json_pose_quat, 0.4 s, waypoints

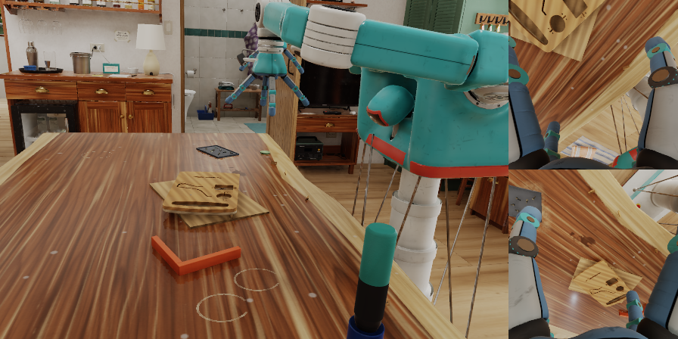R 360 -340 1073, 0 0 -100, 0 100 0, 126, tips 0 -73 123, 96 0 108, 0 72 123, -96 0 108. L 419 -24 1017, 0 0 -100, 0 -100 0, 126, tips 0 73 123, 95 0 109, 0 -73 123, -96 0 109. Base. Camera 577 951 1166, -13 -94 -30, -99 12 5
{"right": {"position": [0.360, -0.340, 1.073], "rotation": [0.001, 0.001, 1.000, -0.002], "gripper": 0.126, "thumb": [0.000, -0.073, 0.123], "index": [0.096, 0.000, 0.108], "middle": [0.000, 0.072, 0.123], "ring": [-0.096, 0.000, 0.108]}, "left": {"position": [0.419, -0.024, 1.017], "rotation": [0.001, 1.000, 0.000, 0.000], "gripper": 0.126, "thumb": [0.000, 0.073, 0.123], "index": [0.095, 0.000, 0.109], "middle": [0.000, -0.073, 0.123], "ring": [-0.096, 0.000, 0.109]}, "base": [0.000, 0.000, 0.000]}

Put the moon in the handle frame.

{"right": {"position": [0.360, -0.343, 1.067], "rotation": [0.000, -0.007, 1.000, -0.002], "gripper": 0.122, "thumb": [0.000, -0.068, 0.124], "index": [0.096, 0.000, 0.109], "middle": [0.000, 0.066, 0.125], "ring": [-0.096, 0.000, 0.109]}, "left": {"position": [0.417, -0.020, 1.014], "rotation": [0.001, 1.000, -0.002, -0.002], "gripper": 0.121, "thumb": [0.000, 0.068, 0.124], "index": [0.096, 0.000, 0.109], "middle": [0.000, -0.066, 0.125], "ring": [-0.095, 0.000, 0.110]}}
